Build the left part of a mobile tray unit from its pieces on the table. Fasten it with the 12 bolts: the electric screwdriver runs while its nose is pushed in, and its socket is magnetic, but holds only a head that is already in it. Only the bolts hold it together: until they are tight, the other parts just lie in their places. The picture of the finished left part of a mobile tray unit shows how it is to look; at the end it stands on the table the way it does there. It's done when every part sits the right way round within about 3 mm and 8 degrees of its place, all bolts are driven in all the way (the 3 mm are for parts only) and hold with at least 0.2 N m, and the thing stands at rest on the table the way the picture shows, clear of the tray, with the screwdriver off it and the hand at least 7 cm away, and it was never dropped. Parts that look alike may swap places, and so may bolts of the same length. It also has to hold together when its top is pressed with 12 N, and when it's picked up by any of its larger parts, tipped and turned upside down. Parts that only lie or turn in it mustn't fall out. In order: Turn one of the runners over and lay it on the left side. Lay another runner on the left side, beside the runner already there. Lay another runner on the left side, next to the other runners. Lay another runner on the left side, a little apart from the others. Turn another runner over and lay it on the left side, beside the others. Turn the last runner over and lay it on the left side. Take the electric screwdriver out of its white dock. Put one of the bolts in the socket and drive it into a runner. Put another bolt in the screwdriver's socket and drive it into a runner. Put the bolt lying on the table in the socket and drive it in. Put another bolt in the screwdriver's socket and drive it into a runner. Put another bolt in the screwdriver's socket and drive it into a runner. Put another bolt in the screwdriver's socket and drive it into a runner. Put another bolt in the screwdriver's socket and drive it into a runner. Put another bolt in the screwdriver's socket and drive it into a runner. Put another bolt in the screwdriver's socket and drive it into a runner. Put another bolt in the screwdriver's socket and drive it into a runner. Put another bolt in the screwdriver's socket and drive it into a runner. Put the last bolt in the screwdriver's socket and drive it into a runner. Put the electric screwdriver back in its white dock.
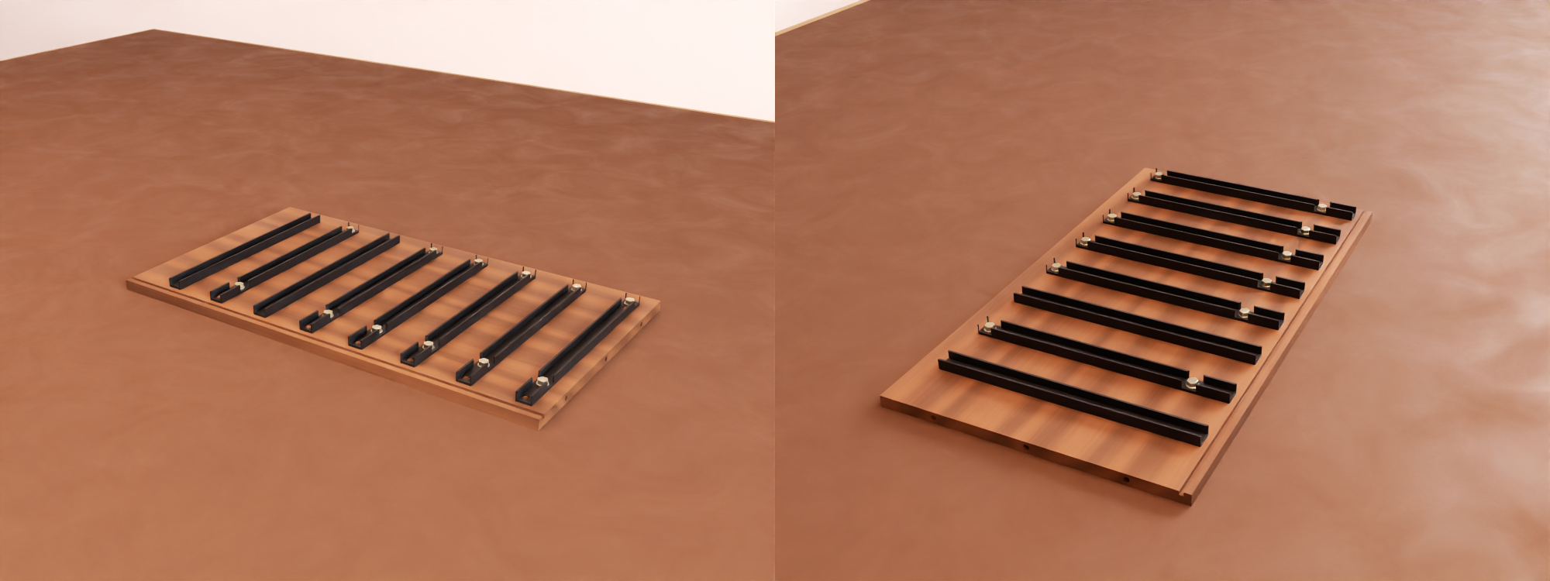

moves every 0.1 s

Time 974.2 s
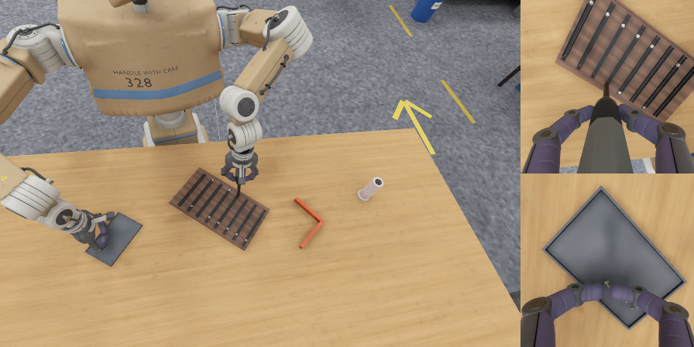C560 R407716305512599504530500405005t500489630i500511630e358628331 L509684347500600500400500493023t500519645i500479646e530591394

L502513503
L501514503
hold
L502514503
L502514503
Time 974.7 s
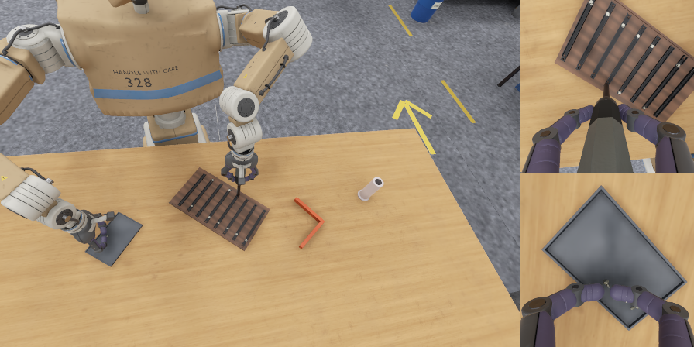C560 R407716305512599504530500405005t500489630i500511630e358628330 L509684347500600500400500493023t500519645i500479645e530591394

hold
L502515503
hold
hold
hold
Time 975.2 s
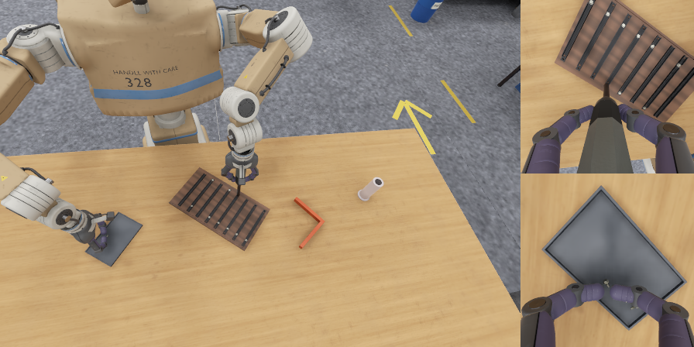C560 R407716305512599504530500405005t500489630i500511630e358628330 L509684346500600500400500493023t500519645i500479645e530591394

hold
R501498501
L501514503
hold
L501515503
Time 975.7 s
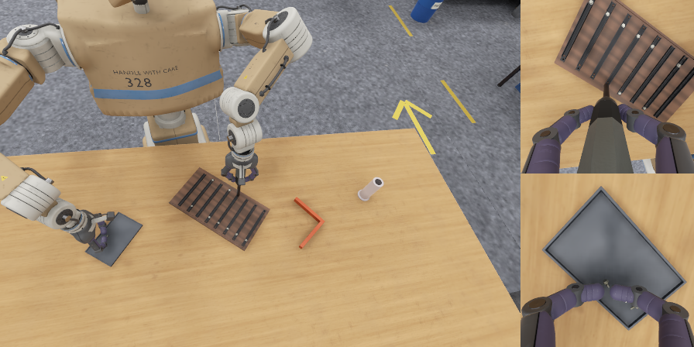C560 R408716305512599504530500405005t500489630i500511630e358628330 L509684346500600500400500493023t500519645i500479646e530591394

hold
hold
hold
hold
hold
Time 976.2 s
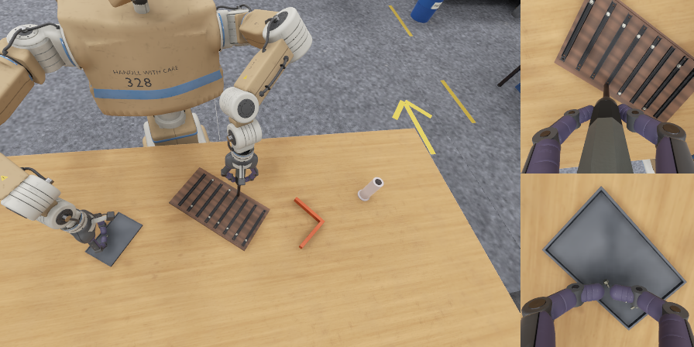C560 R407716305512599504530500405005t500489630i500511630e358628330 L509684346500600500400500492023t500519645i500479646e530591393

hold
hold
Le512527492
hold
hold
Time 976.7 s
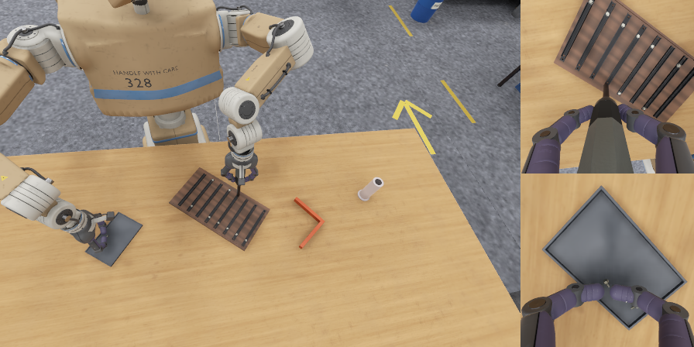C560 R408716305512599504530500405005t500489630i500511630e358629330 L509684346500600500400500492023t500519645i500479646e533596393

hold
hold
hold
hold
hold
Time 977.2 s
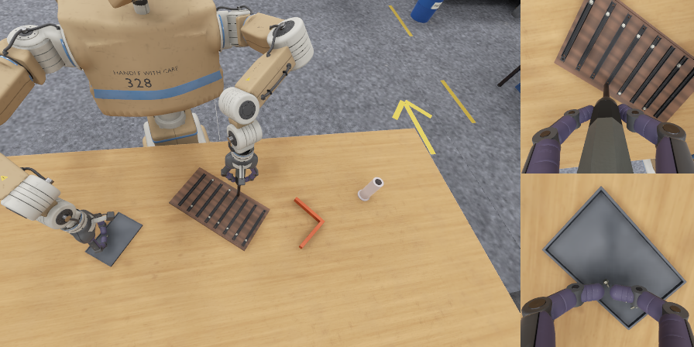C560 R407716305512599504530500405005t500489630i500511630e358629330 L509684346500600500400500492023t500519645i500479646e533596393

hold
hold
hold
hold
hold
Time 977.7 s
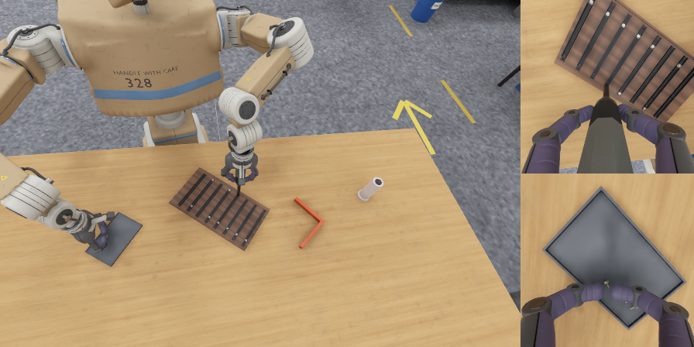C560 R407716305512599504530500405005t500489630i500511630e358629330 L509684346500600500400500492023t500519645i500479646e533596393

hold
hold
hold
hold
hold
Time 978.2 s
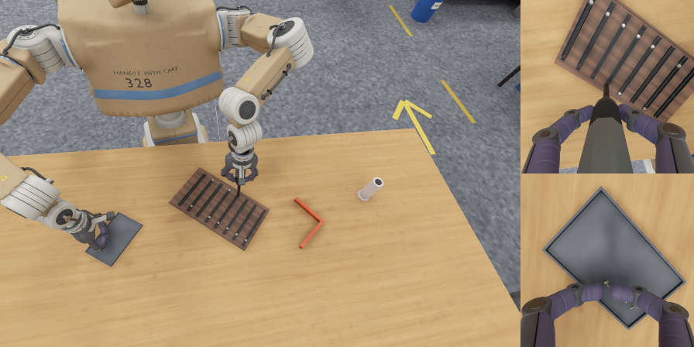C560 R407716305512599504530500405005t500489630i500511630e358629330 L509684346500600500400500492023t500519645i500479646e533596393

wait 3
L502513503
L501509503
L501505503
L501501502
L503498502500500503500
L509498502500500508500
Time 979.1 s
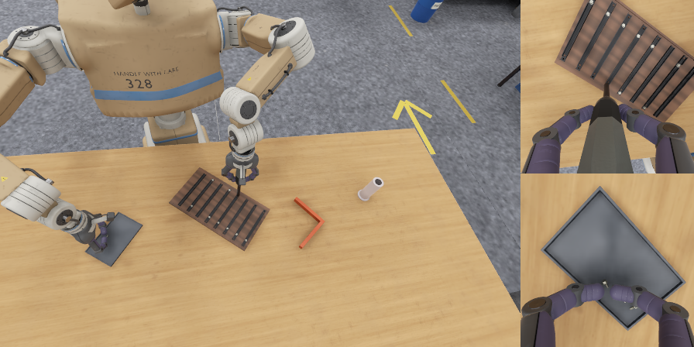C560 R408716305512599504530500405005t500489630i500511630e358629330 L509684346499600500400499492023t500519645i500479646e534595393

L514501503500501512500
L517502503500501514500
L517503503499500514500
L516504503500500514500
L516504503500500514500
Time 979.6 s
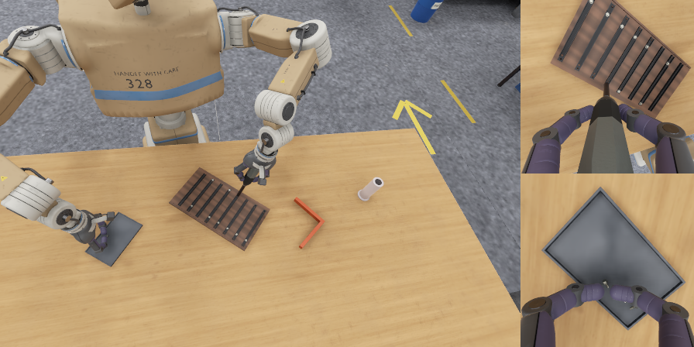C560 R408716305512599504530500405005t500489630i500511630e357628331 L517684347476597499403476493023t500519645i500479646e548600401

L516505502500500514500
L515505503500500513500
L512500502500500510500
L509494502500500507500
L504484502500500504500i500534483
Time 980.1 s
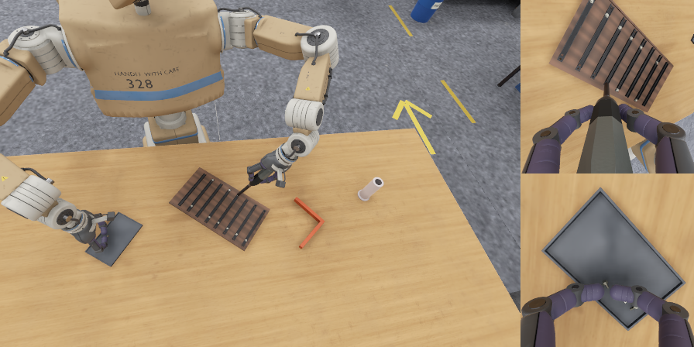C560 R408716305512599504530500405005t500489630i500511630e357628331 L523684348458591498410458493023t500519645i500479646e555604405

L501478502
L499476502
L499480501
L500489501
hold
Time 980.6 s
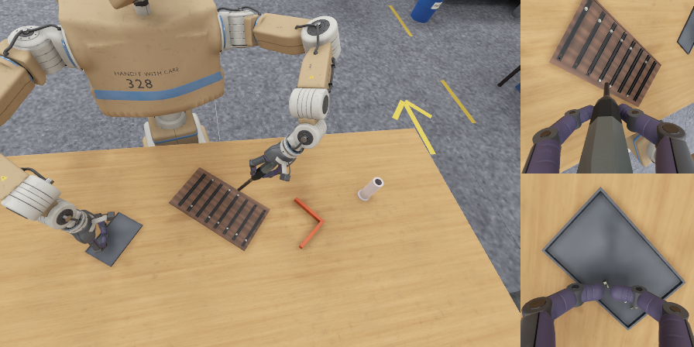C560 R408716305512599504530500405005t500489630i500511630e357628331 L524675348457590497410457493023t500519645i500479646e554600407

hold
hold
hold
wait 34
R499501501
R499502501
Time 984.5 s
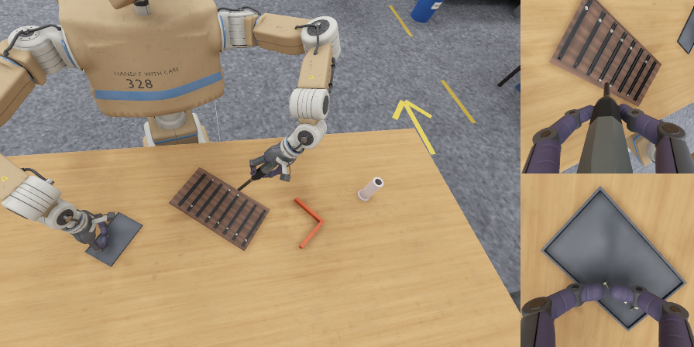C560 R408717305512599504530500405005t500489630i500511630e357629331 L524676348457590498410457493023t500519645i500479646e554600407

R499503501500499500500
R499502501
R499501502
R499501502
R500502501
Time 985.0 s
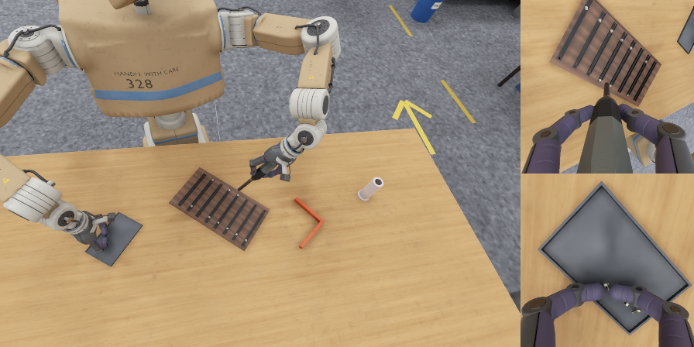C560 R407718305512599504531500405005t500489630i500511630e357630331 L524676348457590498410457493023t500519645i500479646e554600407

R500502501
hold
hold
hold
hold
hold
hold
Rt500499501
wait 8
Rt500504501i500495501
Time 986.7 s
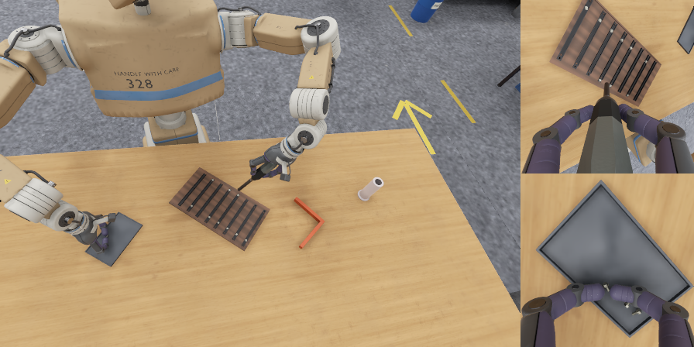C560 R407719305511599504531500405005t500489630i500510630e358630331 L524676348457590498410457493023t500519645i500479646e554600407

Ri500495500
Rt500504500i500495500
Rt500499500i500499500
Rt500501499i500496498
Rt500503498i500494497
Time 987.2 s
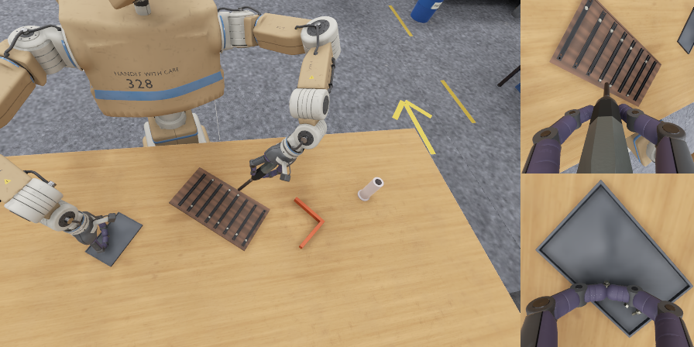C560 R408719305511599504531500405000t500492630i500506630e358630331 L524676348457590498410457493023t500519645i500479646e554600407

Ri500494497
hold
R499498501
R499495501
R499491501
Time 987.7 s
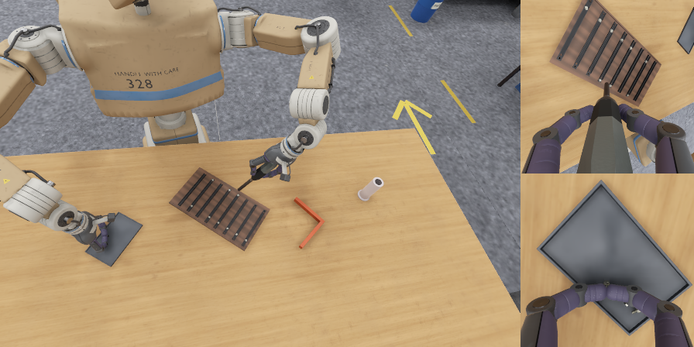C560 R407718305511599504531500405000t500492630i500506630e358630331 L524676348457590498410457493023t500519645i500479646e554600407

R499489502
R499491502
R500494501
hold
hold
hold
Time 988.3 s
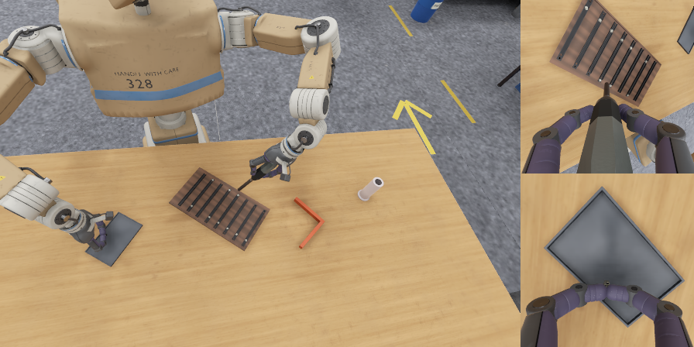C560 R407715305512599504531500405000t500492630i500506630e357628331 L524676348457590498410457493023t500519645i500479646e554600407

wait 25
R500495502 L496496503500499499500
R502485503500501499500e501490500 L488491505501498497500
R507477507500501494500 L478485509501496495500
R519479517501503485500 L467481512502493492500
R530485527502504477500 L459480514503491491500
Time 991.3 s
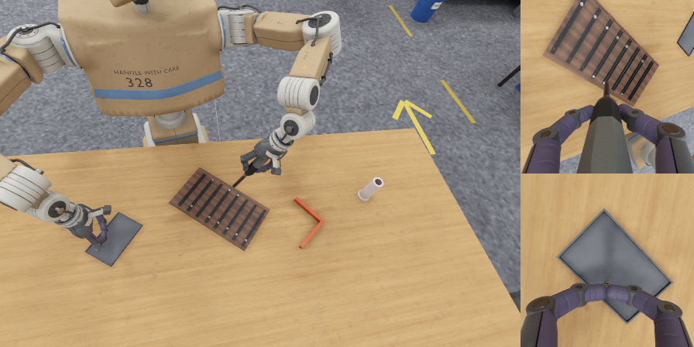C560 R411708308521598504529498404000t500492630i500506630e352626332 L516671350463593497408463487023t500519645i500479646e553596408

R536485531503505472500 L454480514503491490500
R537486532503505470500e465519518 L454483514503491490500
R539488534504505468500 L454484515503490489500
R540490537504505467500 L454484516502490489500
R540494536504505468500 L454487515502490490500
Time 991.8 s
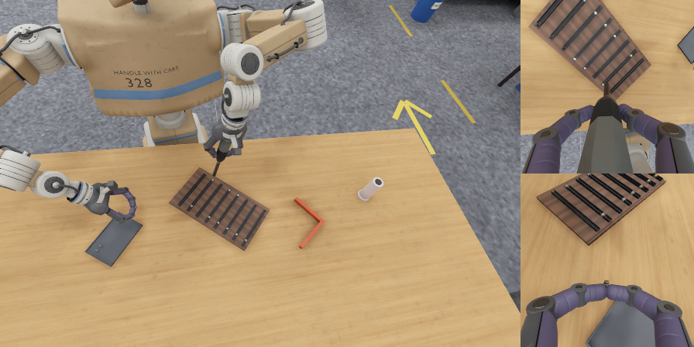C560 R432702326567574507518493402000t500492630i500506630e334637341 L492663356482598498407483469023t500519645i500479646e539587401

R542498536505505468500 L453491515502490490500e448482489
R543500535505504468500i500495497 L456495514502491491500e446483493
R545500536505504467500 L461496513501492491500
R544500534504504469500e519550514 L472495509500494494500
R542501533504504472500 L481495506500496497500e473494501
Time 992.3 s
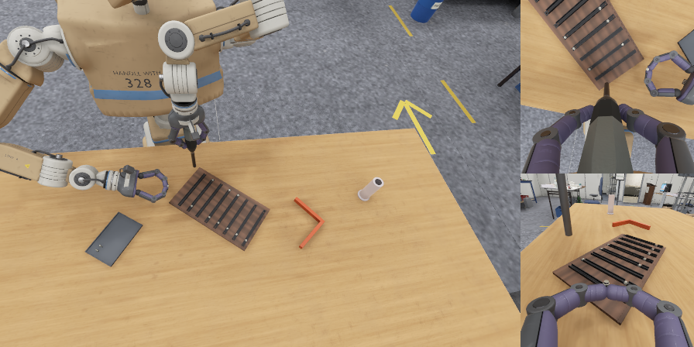C560 R454701345596527507508498400000t500492630i500505630e336659348 L470660361499600499411499455023t500519645i500479646e514580396

R535500528503503478500 L492496504500498499500
R528498522502502485500 L498498502
R523495517501501492500
R520494515500501496500
R517495515
